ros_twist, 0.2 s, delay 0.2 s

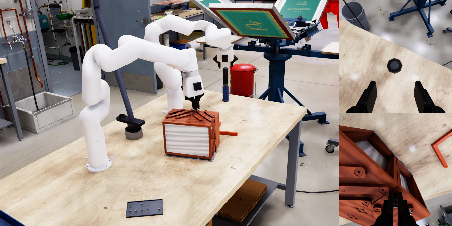R 370 91 232, 16 -6 -99, 42 91 2, 6. L 219 688 270, -22 45 -87, 90 44 0, 62. Camera 1299 -1315 907, -57 73 -39, 80 59 -7

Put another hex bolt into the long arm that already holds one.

right_twist: {linear: {x: -0.002, y: 0.005, z: -0.003}, angular: {x: 0.00, y: 0.00, z: 0.00}}
right_gripper: {position: 0.000}
left_twist: {linear: {x: 0.000, y: 0.000, z: 0.000}, angular: {x: 0.00, y: 0.00, z: 0.00}}
left_gripper: {position: 0.062}
